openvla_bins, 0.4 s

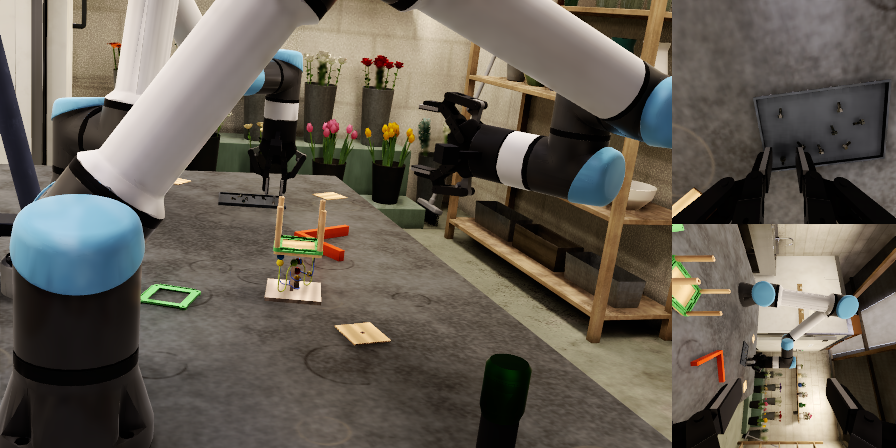R 132 -127 1188, -72 -25 64, 10 -96 -26, 85. L -139 -91 1811, -11 96 26, -99 -11 -3, 26. Camera 439, 10 -96 -26

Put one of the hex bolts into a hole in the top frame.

128 128 128 128 128 128 255 129 131 132 129 128 128 31
